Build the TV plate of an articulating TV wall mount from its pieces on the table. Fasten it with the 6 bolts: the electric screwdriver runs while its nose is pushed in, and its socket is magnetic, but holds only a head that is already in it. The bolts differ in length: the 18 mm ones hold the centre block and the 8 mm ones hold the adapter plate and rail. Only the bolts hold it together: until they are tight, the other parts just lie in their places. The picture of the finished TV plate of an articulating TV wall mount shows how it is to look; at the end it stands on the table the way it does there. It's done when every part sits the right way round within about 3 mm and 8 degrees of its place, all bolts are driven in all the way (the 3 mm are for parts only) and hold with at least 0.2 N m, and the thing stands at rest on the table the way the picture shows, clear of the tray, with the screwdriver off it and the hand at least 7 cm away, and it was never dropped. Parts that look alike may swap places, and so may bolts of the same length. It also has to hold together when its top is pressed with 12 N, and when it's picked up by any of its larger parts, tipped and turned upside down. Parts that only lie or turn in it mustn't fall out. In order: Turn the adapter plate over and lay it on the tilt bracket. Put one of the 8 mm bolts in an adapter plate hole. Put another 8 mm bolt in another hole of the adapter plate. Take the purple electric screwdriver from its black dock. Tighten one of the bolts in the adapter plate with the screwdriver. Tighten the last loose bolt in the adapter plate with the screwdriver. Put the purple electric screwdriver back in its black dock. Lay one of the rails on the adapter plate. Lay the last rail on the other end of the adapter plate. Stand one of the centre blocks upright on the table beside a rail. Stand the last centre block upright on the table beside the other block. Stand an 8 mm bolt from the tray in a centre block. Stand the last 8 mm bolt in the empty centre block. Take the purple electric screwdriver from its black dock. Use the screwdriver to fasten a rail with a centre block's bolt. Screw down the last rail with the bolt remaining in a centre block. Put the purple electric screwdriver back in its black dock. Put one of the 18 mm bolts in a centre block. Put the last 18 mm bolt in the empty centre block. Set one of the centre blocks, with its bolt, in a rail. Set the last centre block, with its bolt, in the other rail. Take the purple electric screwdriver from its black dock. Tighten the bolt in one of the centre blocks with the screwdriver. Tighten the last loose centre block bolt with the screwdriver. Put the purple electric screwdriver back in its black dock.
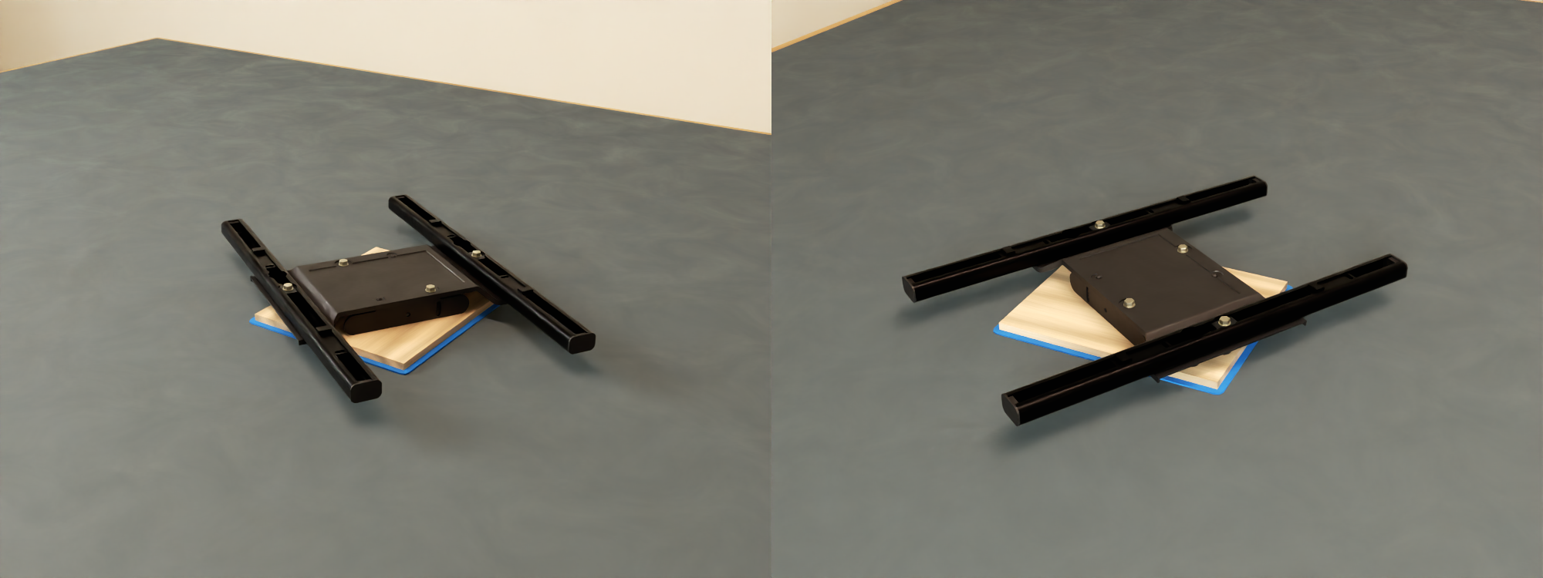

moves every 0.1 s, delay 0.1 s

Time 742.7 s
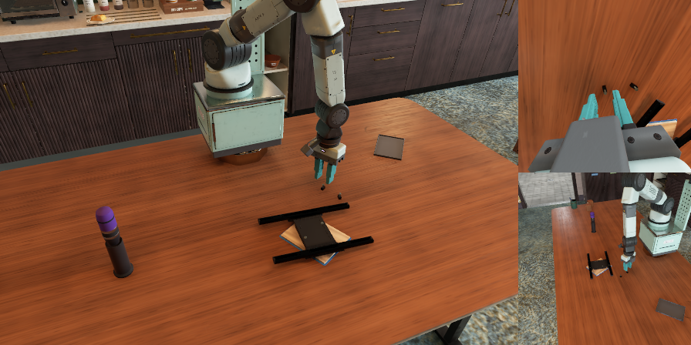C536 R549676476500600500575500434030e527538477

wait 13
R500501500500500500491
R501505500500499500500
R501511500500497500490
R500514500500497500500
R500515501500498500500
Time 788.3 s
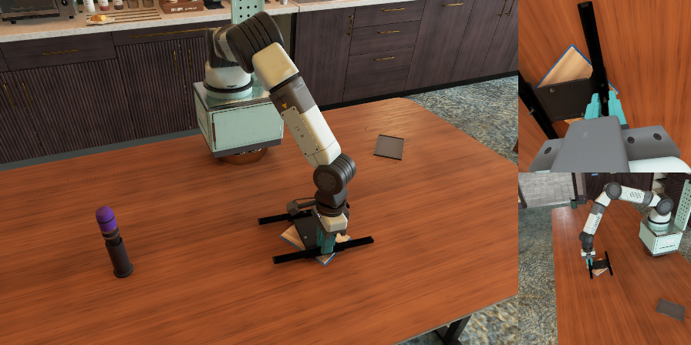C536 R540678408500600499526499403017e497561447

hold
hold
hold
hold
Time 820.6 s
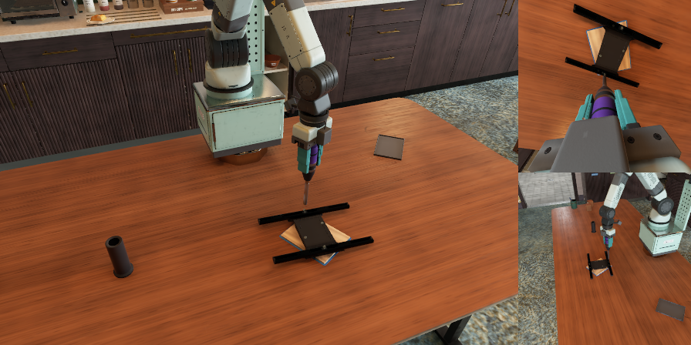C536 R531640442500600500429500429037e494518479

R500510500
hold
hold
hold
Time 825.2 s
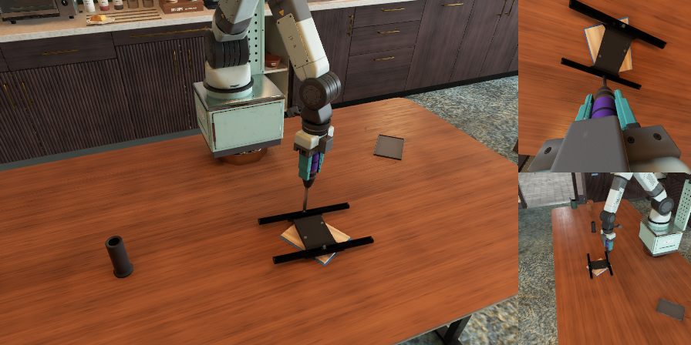C536 R532645442497600499429497429037e498521476

R501503499
R501503499
R501503499
R501503499
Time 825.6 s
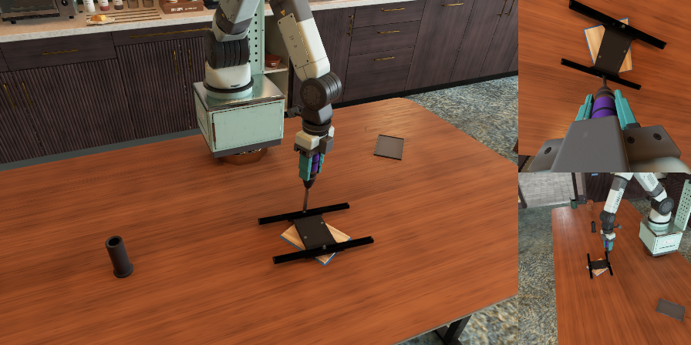C536 R532645442497600499429497429037e500521477

hold
hold
R500503500
hold
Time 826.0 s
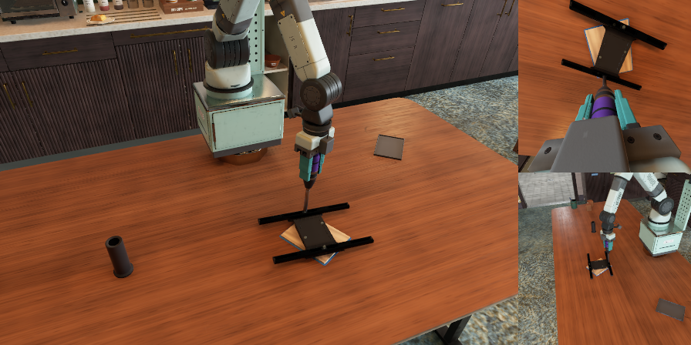C536 R532645442497600499429498429037e500521477

hold
R500503499
hold
hold
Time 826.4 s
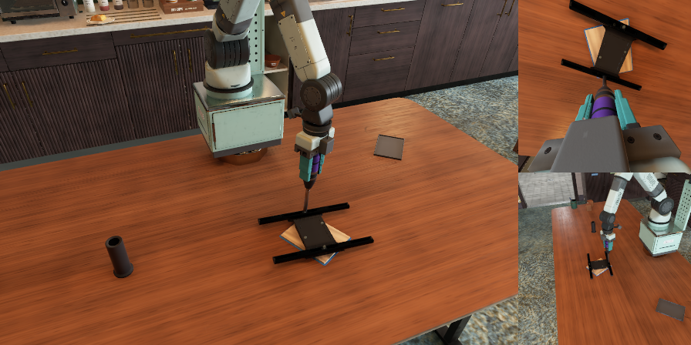C536 R532646442497600499429498429037e500521477

hold
hold
hold
Re506500502
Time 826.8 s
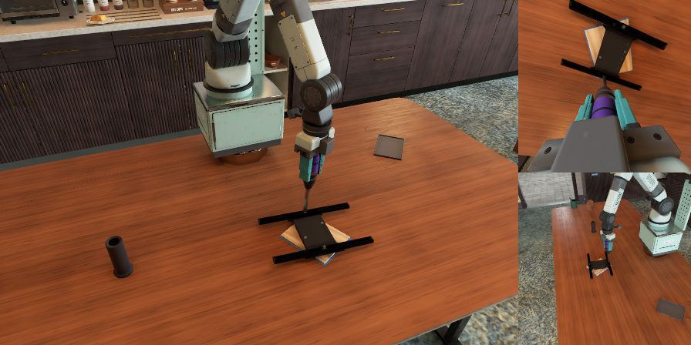C536 R532646442497600499429498429037e500521476

hold
R500502500
hold
hold
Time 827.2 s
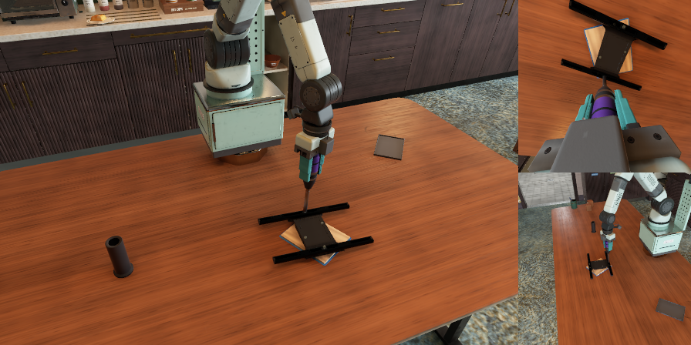C536 R532646442497600499429498429037e501521477

R500503500
hold
hold
hold
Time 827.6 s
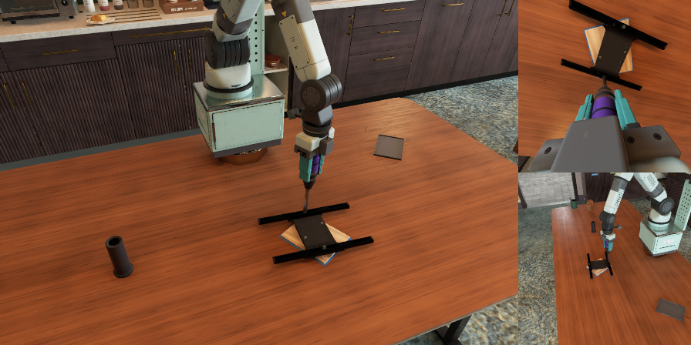C536 R532646442497600499429497429037e501521477

R500502499
hold
hold
R500503499
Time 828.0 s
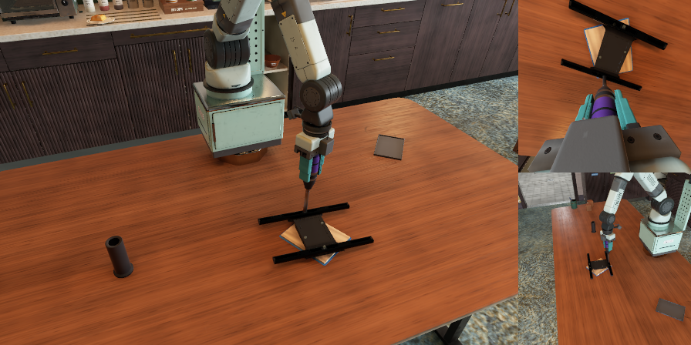C536 R532646442497600500429498429037e501521477

hold
hold
R500502500
hold
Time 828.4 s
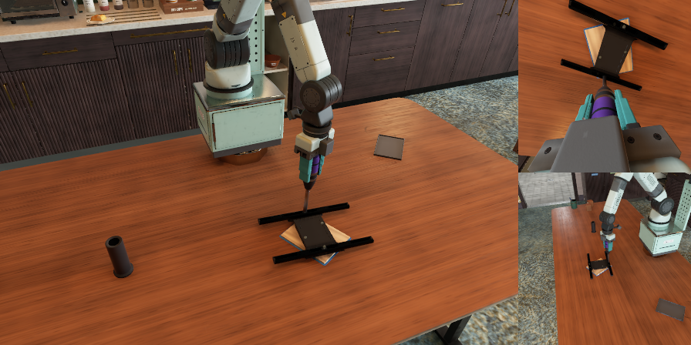C536 R532646442497600500429498429037e501521477

hold
hold
hold
hold
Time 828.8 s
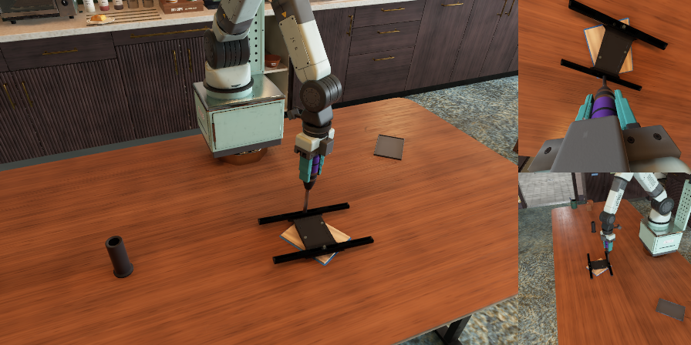C536 R532646442497600499429498429037e501521477

hold
R501503499
hold
hold
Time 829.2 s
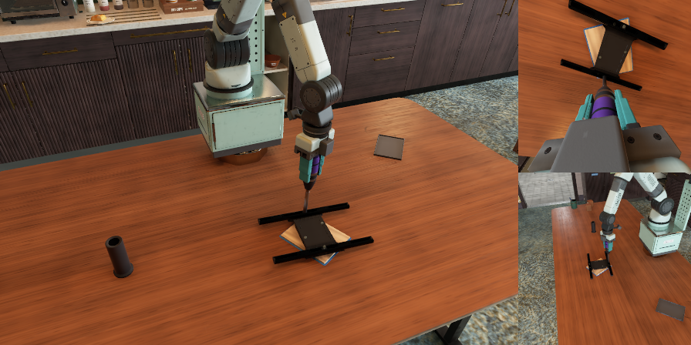C536 R532647442497600500429497429037e501522477

hold
hold
hold
R500501500
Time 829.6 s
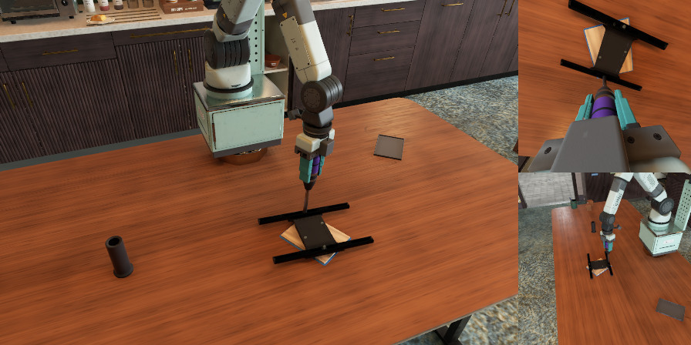C536 R532647442497600500429497429037e501522477

hold
hold
hold
hold
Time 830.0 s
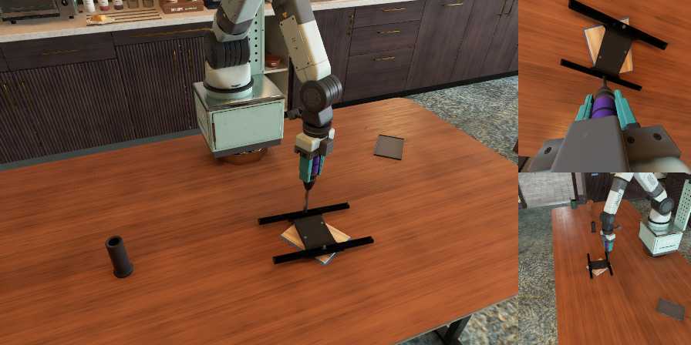C536 R532647442497600499429497429037e501522477

hold
hold
hold
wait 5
R500503500
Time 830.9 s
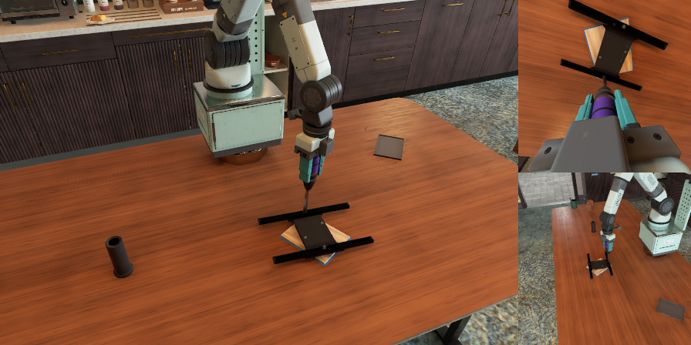C536 R532647442497600499429497429037e501522477

hold
hold
hold
hold
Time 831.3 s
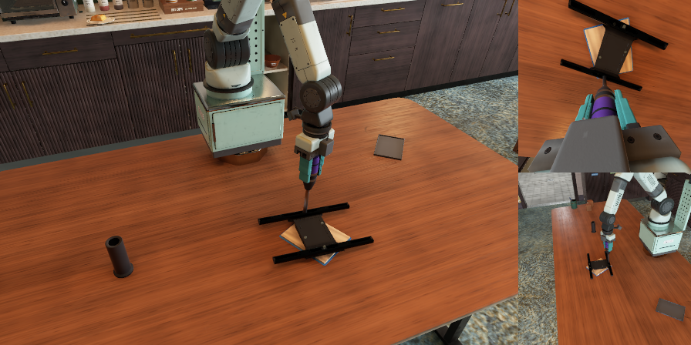C536 R532647442497600499429497429037e501522477

R500503500
hold
hold
hold
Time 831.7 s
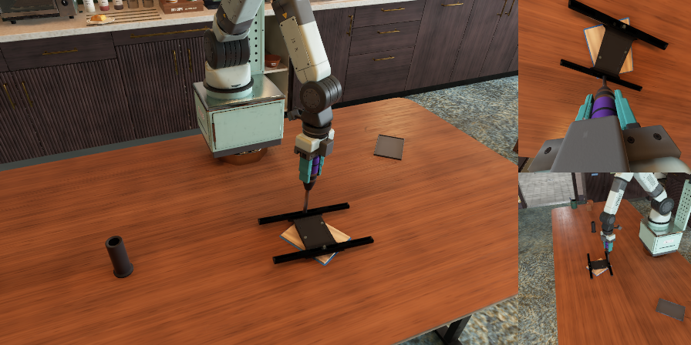C536 R532647442497600499429497429037e501522477

R501503500
hold
hold
R500503500
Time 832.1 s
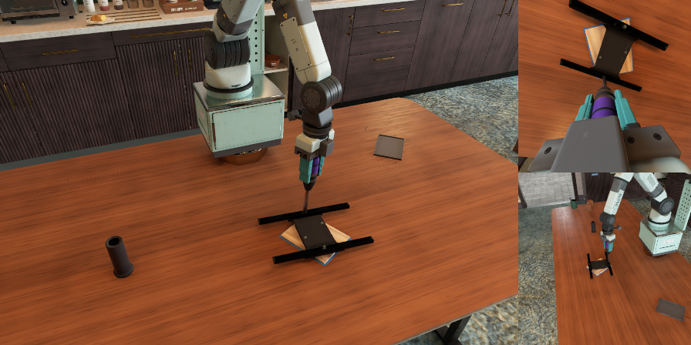C536 R532647442497600499430497429037e502522477

hold
hold
hold
hold
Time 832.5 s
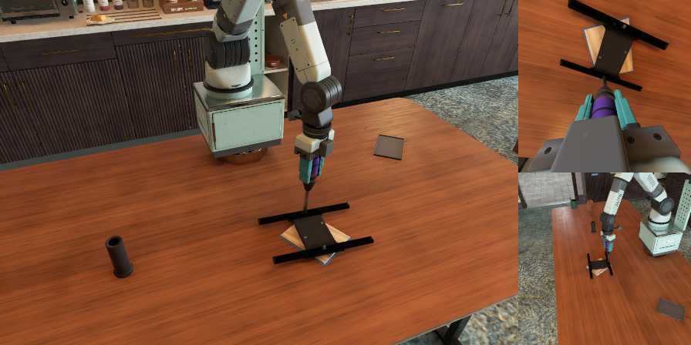C536 R532647442497600499429497429037e502522477

hold
hold
hold
hold
